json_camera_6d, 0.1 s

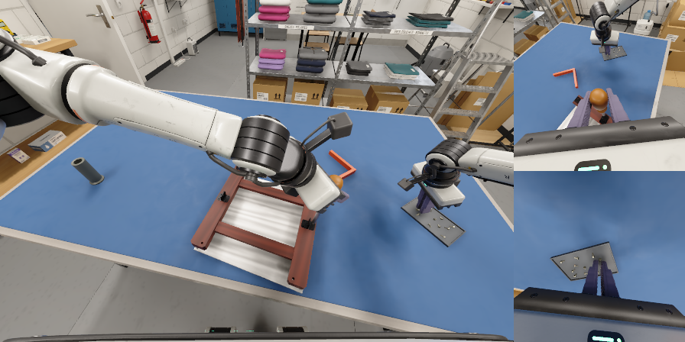R 544 120 602, 41 60 69, -2 -75 66, 8. L 174 41 408, 66 27 70, 37 70 -61, 35. Base. Camera 551, 0 -66 -75
{"right": {"position": [0.544, 0.120, 0.602], "rotation": [-0.914, 0.281, 0.293, -0.020, -0.751, 0.660], "gripper": 0.008}, "left": {"position": [0.174, 0.041, 0.408], "rotation": [0.659, -0.660, -0.362, 0.365, 0.701, -0.613], "gripper": 0.035}, "base": [0.000, 0.000, 0.000]}

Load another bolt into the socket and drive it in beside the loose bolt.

{"right": {"position": [0.544, 0.120, 0.602], "rotation": [-0.914, 0.281, 0.293, -0.020, -0.752, 0.659], "gripper": 0.000}, "left": {"position": [0.174, 0.041, 0.409], "rotation": [0.659, -0.660, -0.362, 0.365, 0.701, -0.613], "gripper": 0.000}, "base": [0.000, 0.000, 0.000]}
